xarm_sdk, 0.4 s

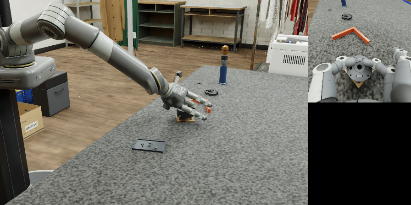R 799 32 821, 48 65 -58, 80 -59 0, 15, tips 0 -21 158, 30 98 174, 0 17 160, -30 98 174. Base. Camera 798 -1292 1339, -10 93 -36, 99 11 0
arm.set_servo_cartesian([798.9, 31.6, 820.8, 179.9, -54.5, 53.7])
arm.set_gripper_position(84)
arm.move_thumb(0.0, -21.4, 158.3)
arm.move_index(30.3, 98.0, 174.3)
arm.move_middle(0.0, 17.0, 160.0)
arm.move_ring(-30.3, 98.1, 174.4)
base.move(0.0, 0.0, 0.0)

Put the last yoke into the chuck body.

arm.set_servo_cartesian([788.8, 16.8, 837.2, 179.8, -54.6, 53.7])
arm.set_gripper_position(80)
arm.move_thumb(0.0, -20.4, 158.4)
arm.move_index(30.3, 119.2, 161.1)
arm.move_ring(-30.3, 119.9, 161.1)
